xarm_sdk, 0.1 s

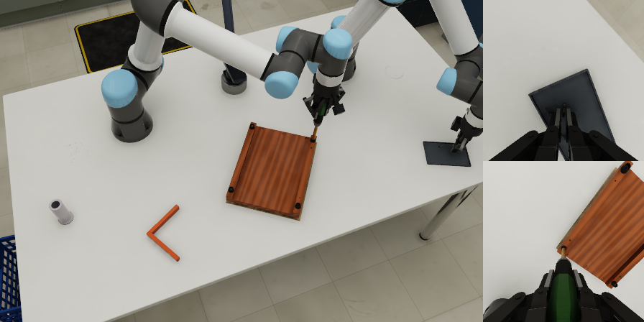R 382 151 207, -2 0 -100, 0 -100 0, 28. L 572 611 35, 0 0 -100, 66 -75 0, 6. Camera 1102 -385 1228, -52 19 -83, 35 94 0
right.set_servo_cartesian([382.2, 151.0, 207.5, -179.9, 1.3, 0.0])
right.set_gripper_position(278)
left.set_servo_cartesian([572.1, 611.5, 34.7, 179.8, 0.0, 41.4])
left.set_gripper_position(59)

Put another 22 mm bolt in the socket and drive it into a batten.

right.set_servo_cartesian([382.2, 151.0, 208.3, -179.8, 1.3, 0.0])
right.set_gripper_position(0)
left.set_servo_cartesian([573.1, 611.1, 33.8, 179.8, 0.1, 41.4])
left.set_gripper_position(80)
